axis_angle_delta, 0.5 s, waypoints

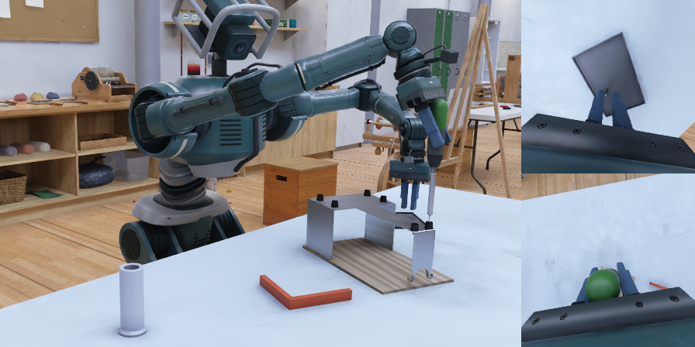R 676 -64 299, 47 4 -88, 9 -100 1, 32. L 410 359 46, 0 0 -100, -99 -13 0, 15. Base. Camera 1180 -1194 465, -63 75 -20, 76 65 2

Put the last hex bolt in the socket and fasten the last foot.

right position: -0.1 0.0 0.1; gripper: 0.0
left position: 0.0 0.0 -0.2; rotation: -0.02 -0.28 0.96 0.8
base: 0.0 0.0 0.0
